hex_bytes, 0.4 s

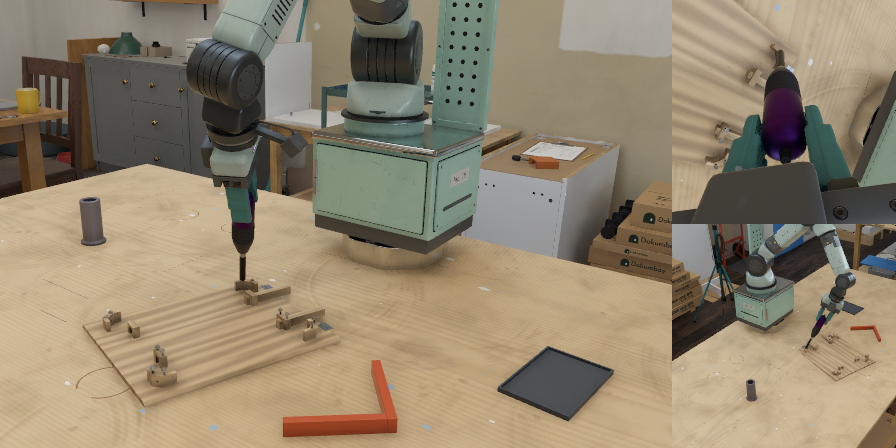R -129 303 961, 3 90 43, 11 -43 89, 34. Camera 485, 1 33 95, 100 -2 0

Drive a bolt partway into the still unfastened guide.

81B9337259677B47E2FFF
